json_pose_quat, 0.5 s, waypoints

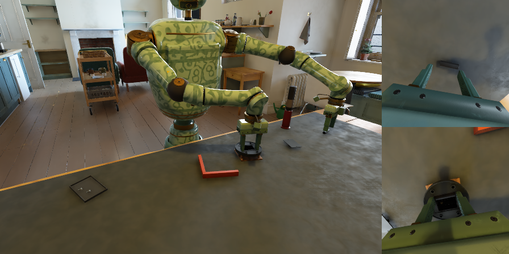R 495 66 803, 0 0 -100, -35 -94 0, 52. L 518 562 799, 0 0 -100, -20 98 0, 62. Base. Camera 1074 -507 1252, -81 42 -41, 46 89 -1
{"right": {"position": [0.495, 0.066, 0.803], "rotation": [0.000, -0.984, 0.178, 0.001], "gripper": 0.052}, "left": {"position": [0.518, 0.562, 0.799], "rotation": [0.001, -0.102, 0.995, -0.001], "gripper": 0.062}, "base": [0.000, 0.000, 0.000]}

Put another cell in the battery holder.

{"left": {"position": [0.505, 0.567, 0.788], "rotation": [0.108, -0.099, 0.989, 0.007], "gripper": 0.060}}
